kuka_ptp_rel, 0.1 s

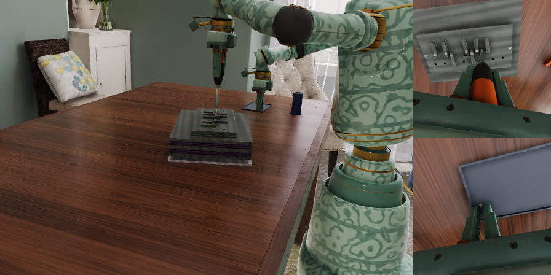R joints 79 31 -87 107 102 -106 112, 453 -102 18, 0 0 -100, -4 -100 -1, 9. L joints 105 65 -80 106 138 -126 86, 485 349 218, 0 1 -100, 0 -100 -1, 30. Torso joints 240. Base. Camera 107 1447 391, 33 -89 -31, -93 -36 4

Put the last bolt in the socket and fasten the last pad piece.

R: GRIP(9.5)
L: GRIP(0.0)
